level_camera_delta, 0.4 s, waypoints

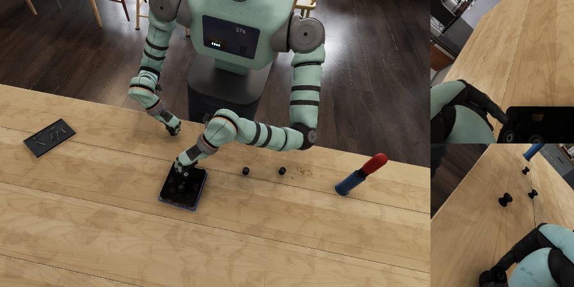R -103 767 542, 0 100 1, 88 1 -48, 6, tips 13 25 104, 13 49 106, 6 38 53. L -39 693 354, -7 100 0, 85 6 53, 20, tips 13 -17 104, 13 -62 105, 6 -37 62. Base. Camera 1554, 6 84 54, 100 -7 0

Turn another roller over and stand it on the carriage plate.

R507464473534521496494t501509498i502490496m500500500 L513466494525488543501t500501500i500499500m500500500 B500500500
